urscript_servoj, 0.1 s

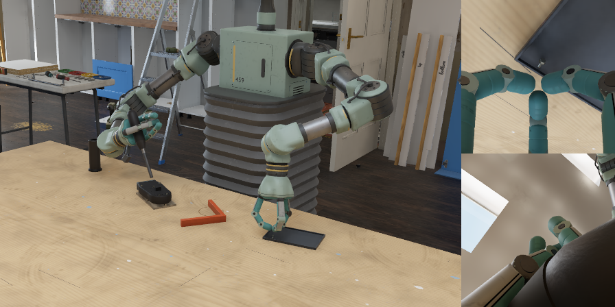R joints 35 43 -57 88 -15 71 -55, 473 -102 240, 9 88 47, -99 12 -4, 26, tips 0 27 134, 13 13 155, -16 8 155. L joints 78 58 -104 102 -137 79 -159, 496 368 29, 18 11 -98, -97 16 -16, 8, tips 0 12 133, 10 -6 133, -10 -6 133. Torso joints 356. Base. Camera 1760 1157 689, -77 -57 -29, -60 80 3
servoj([0.6099, 0.7590, -0.9890, 1.5346, -0.2637, 1.2337, -0.9574]) # right
rq_move(208) # right
set_thumb([0.000, 0.027, 0.134]) # right
set_index([0.013, 0.013, 0.155]) # right
set_middle([-0.016, 0.008, 0.155]) # right
servoj([1.3676, 1.0095, -1.8074, 1.7793, -2.3863, 1.3702, -2.7704]) # left
rq_move(241) # left
set_thumb([0.000, 0.012, 0.133]) # left
set_index([0.010, -0.006, 0.133]) # left
set_middle([-0.010, -0.006, 0.133]) # left
set_torso([0.356])
set_base([0.000, 0.000, 0.0000])

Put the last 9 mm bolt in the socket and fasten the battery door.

servoj([0.6123, 0.7620, -0.9904, 1.5388, -0.2638, 1.2274, -0.9532]) # right
rq_move(202) # right
set_thumb([0.007, 0.035, 0.128]) # right
set_index([0.014, 0.010, 0.155]) # right
set_middle([-0.016, 0.004, 0.155]) # right
servoj([1.3289, 1.0087, -1.7477, 1.7704, -2.3992, 1.4133, -2.4981]) # left
set_middle([-0.011, -0.006, 0.133]) # left
set_base([0.000, 0.000, 0.0003])
